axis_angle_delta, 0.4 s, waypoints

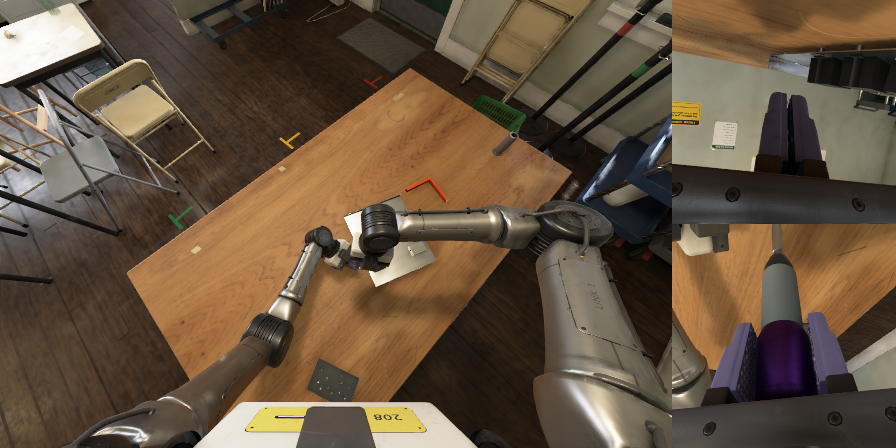R 338 -83 290, -21 2 -98, -19 -98 2, 36. L 369 -66 70, -42 -72 -55, 86 -51 0, 2. Base. Head 0 69. Camera 216 0 884, 36 0 -93, 0 -100 0

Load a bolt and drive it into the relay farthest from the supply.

right position: 0.3 0.5 0.0; rotation: 0.03 -0.02 -1.00 31.1; gripper: 0.1
left position: 0.0 -0.1 0.0; gripper: 0.0
